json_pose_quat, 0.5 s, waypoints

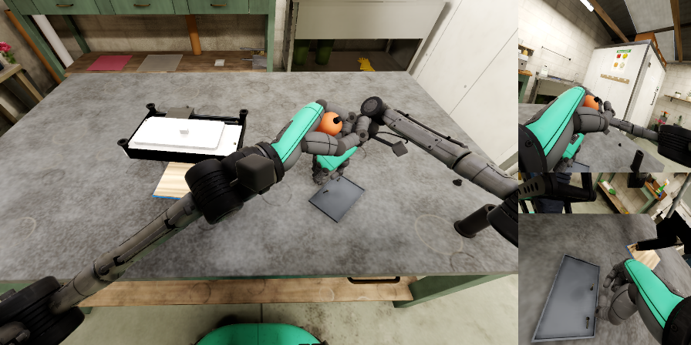R 518 -200 31, 1 -1 -100, -42 91 -1, 9, tips 17 27 106, 18 58 108, 7 44 74, -10 40 66, -21 39 59. L 374 -154 318, 1 -96 -28, -84 15 -53, 0, tips 36 -63 103, 20 -36 70, 5 -35 69, -9 -32 63, -22 -32 59. Base. Camera 137 -1 530, 64 -1 -77, -1 -100 0
{"right": {"position": [0.518, -0.200, 0.031], "rotation": [0.002, -0.213, 0.977, -0.006], "gripper": 0.009, "thumb": [0.017, 0.027, 0.106], "index": [0.018, 0.058, 0.108], "middle": [0.007, 0.044, 0.074], "ring": [-0.010, 0.040, 0.066], "little": [-0.021, 0.039, 0.059]}, "left": {"position": [0.374, -0.154, 0.318], "rotation": [0.283, 0.382, -0.704, 0.528], "gripper": 0.000, "thumb": [0.036, -0.063, 0.103], "index": [0.020, -0.036, 0.070], "middle": [0.005, -0.035, 0.069], "ring": [-0.009, -0.032, 0.063], "little": [-0.022, -0.032, 0.059]}, "base": [0.000, 0.000, 0.000]}

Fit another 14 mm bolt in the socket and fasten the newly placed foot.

{"right": {"gripper": 0.000, "thumb": [0.017, 0.036, 0.107], "index": [0.019, 0.057, 0.108], "middle": [0.006, 0.044, 0.075]}, "left": {"position": [0.308, -0.206, 0.244], "rotation": [0.240, 0.292, -0.809, 0.449], "thumb": [0.034, -0.065, 0.102], "index": [0.022, -0.045, 0.056], "middle": [0.005, -0.044, 0.060], "ring": [-0.009, -0.044, 0.054], "little": [-0.022, -0.039, 0.050]}}
